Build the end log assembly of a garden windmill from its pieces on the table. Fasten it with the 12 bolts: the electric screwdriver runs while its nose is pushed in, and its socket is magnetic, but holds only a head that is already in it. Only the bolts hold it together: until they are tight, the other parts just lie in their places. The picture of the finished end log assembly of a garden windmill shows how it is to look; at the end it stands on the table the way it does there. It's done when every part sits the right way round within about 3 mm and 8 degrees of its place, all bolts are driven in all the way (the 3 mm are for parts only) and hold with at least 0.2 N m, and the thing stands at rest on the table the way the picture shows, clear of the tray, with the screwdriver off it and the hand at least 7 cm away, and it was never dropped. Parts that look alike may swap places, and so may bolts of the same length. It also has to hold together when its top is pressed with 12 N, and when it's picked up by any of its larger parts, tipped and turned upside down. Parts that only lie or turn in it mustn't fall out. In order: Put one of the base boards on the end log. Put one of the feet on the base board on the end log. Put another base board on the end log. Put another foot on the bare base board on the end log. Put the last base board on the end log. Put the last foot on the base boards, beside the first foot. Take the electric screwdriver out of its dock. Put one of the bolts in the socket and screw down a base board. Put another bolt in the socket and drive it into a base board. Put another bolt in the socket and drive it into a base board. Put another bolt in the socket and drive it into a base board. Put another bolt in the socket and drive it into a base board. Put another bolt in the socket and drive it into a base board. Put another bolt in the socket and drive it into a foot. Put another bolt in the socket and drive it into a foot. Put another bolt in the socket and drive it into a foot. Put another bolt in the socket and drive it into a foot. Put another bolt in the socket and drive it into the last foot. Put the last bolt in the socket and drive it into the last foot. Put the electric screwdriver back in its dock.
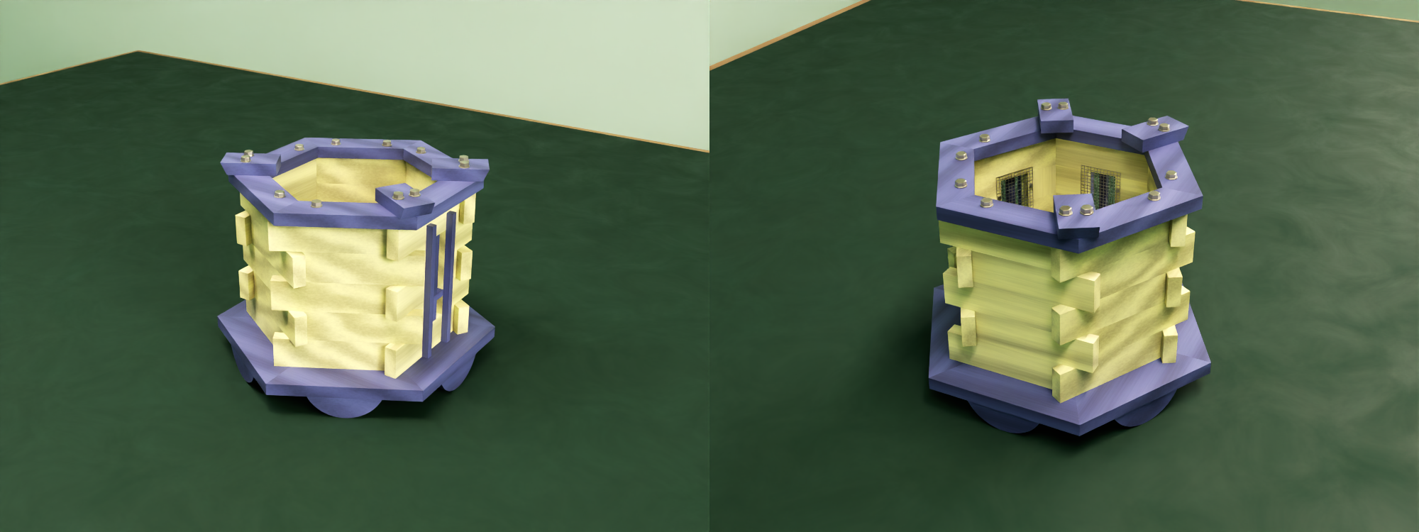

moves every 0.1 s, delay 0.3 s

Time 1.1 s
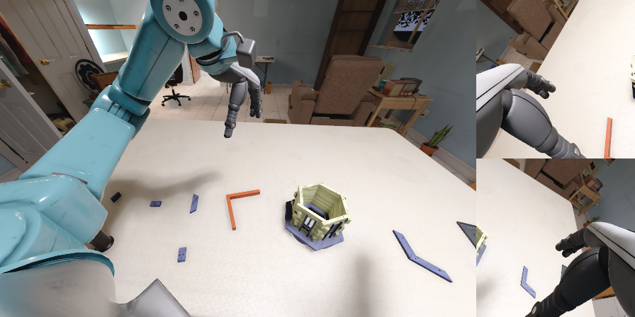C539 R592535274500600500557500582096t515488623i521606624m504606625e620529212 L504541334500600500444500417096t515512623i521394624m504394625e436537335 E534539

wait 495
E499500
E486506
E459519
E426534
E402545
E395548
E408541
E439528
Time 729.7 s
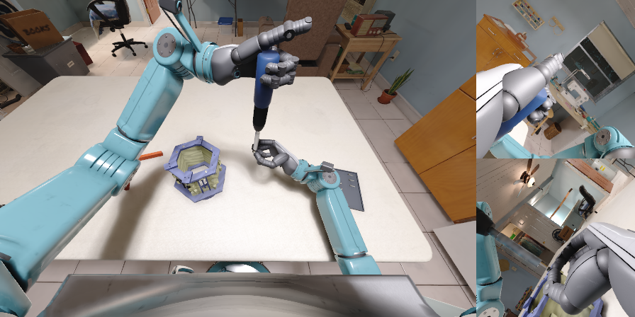C555 R510592315405481476476497597000t518542606i519554607m507545563e572612233 L517532302545498411411497455000t567406580i522454581m505458578e430575293 E500555

hold
hold
hold
hold
hold
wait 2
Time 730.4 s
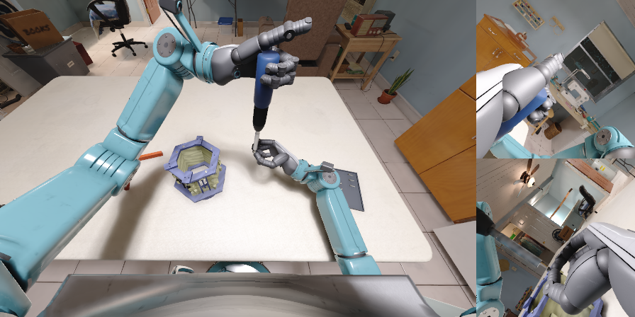C555 R510592315405481476476497597000t518541606i519554607m507545563e572612233 L517532302545498411411497455000t567406580i522454581m505458578e430575293 E500555

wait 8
Rt500503498
hold
hold
hold
hold
Re504499500
R501499499
R501498499e510498501
R501497499
Re508498501
R500499499
hold
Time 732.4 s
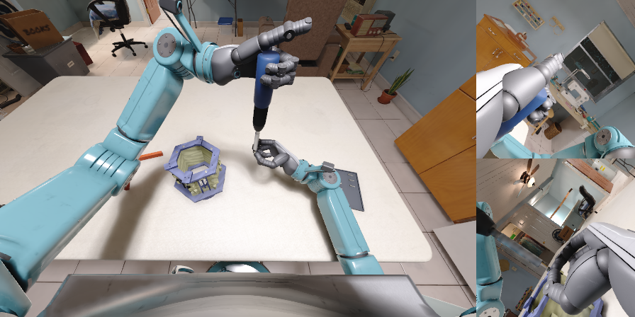C555 R510592315405481476476497597000t518541606i519554607m507545563e574612233 L517532302545498411411497455000t567406580i522454581m505458578e430575293 E500555

hold
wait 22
R500499500
R499497500
R499496500
R500496500
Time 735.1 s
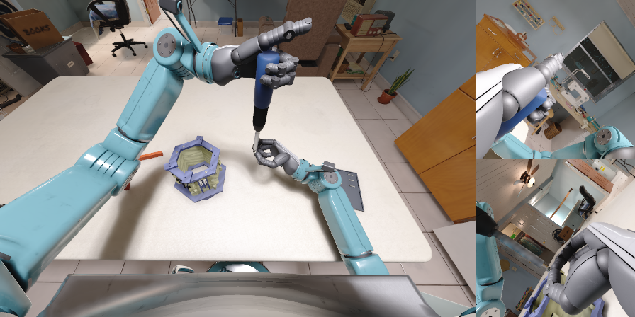C555 R510591315405481476476497597000t518541606i519554607m507545563e577611233 L517532302545498411411497455000t567406580i522454581m505458578e430575293 E500555

R500496500
R500497500
R500498500
R500499501
R500499501i500497499
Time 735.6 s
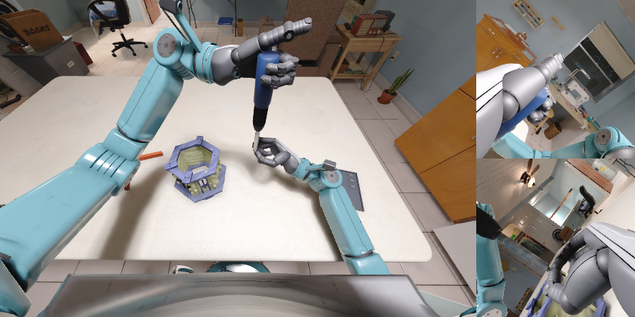C555 R510589315405481476476497597000t518541606i519554607m507545563e577611233 L517532302545498411411497455000t567406580i522454581m505458578e430575293 E500555

R499499500
hold
R500499499
Rt501504498
R501499500
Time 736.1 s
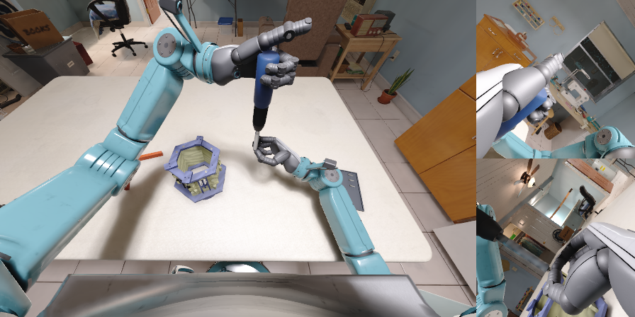C555 R510589315405481476476497597000t518541606i519554607m507545563e577611234 L517532302545498411411497455000t567406580i522454581m505458578e430575293 E500555

hold
R500498500
R499498500i501497498
hold
R499501500
R500503500
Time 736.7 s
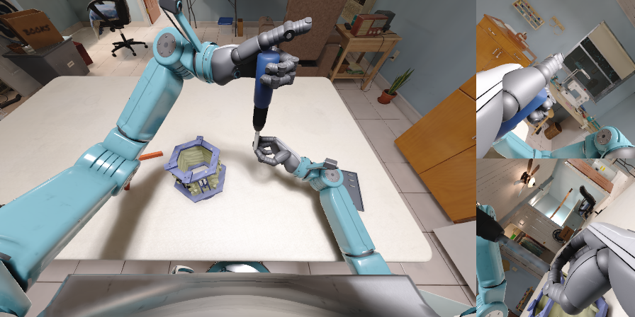C555 R510588315405481476476497597000t518541606i519554608m507545563e577611234 L517532302545499411411497455000t567406580i522454581m505458578e430575293 E500555

R500504500
L500499500
hold
hold
hold
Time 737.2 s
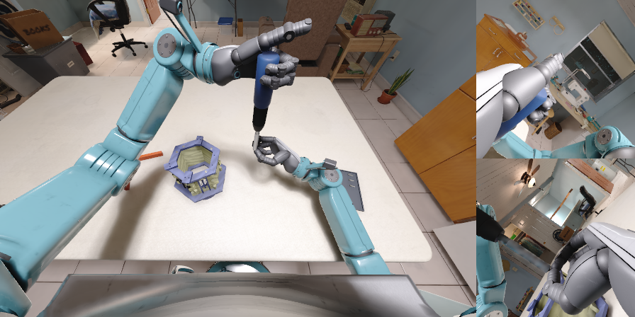C555 R510589315405481476476497597000t519541606i519554608m507545563e577611234 L517532302545498411411497455000t567406580i522454581m505458578e430575293 E500555

hold
hold
hold
Rt500504498
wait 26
R500501500t500502499i500498499
Rt500499500i500499500
Ri500501500
Rt500498500i500502500
Rt500497500i500503500
Rt500497500i500503500
Rm500500501
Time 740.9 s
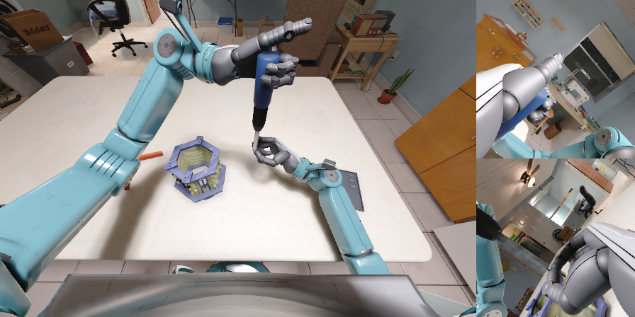C555 R510589315405481476476497597000t519540606i519554608m507545563e577611234 L517532302545498411411497455000t567406580i522454581m505458578e430575293 E500555

Rt500498500m500499505
Rt499496500i499503500m500499506
Ri499503500m499500506
Rm499500506
Rm499499505
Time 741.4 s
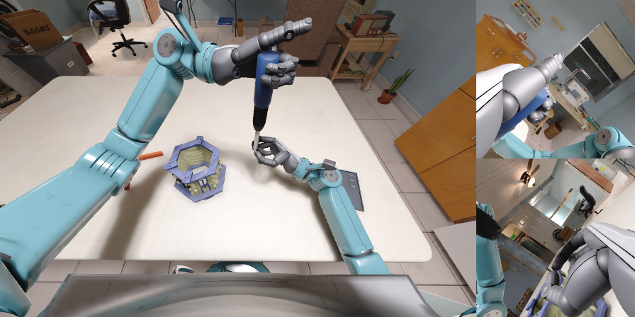C555 R510589315405481476476497597000t518537606i519557608m507545564e577611234 L517532302545498411411497455000t567406580i522454581m505458578e430575293 E500555

R501501500m500500502 L500499500
R502502500m500500502 L500497500
R504504500 L498495500
R508506501499500499500 L495495501501499500500
R515507500499502495500m500500501 L487497502501497500500
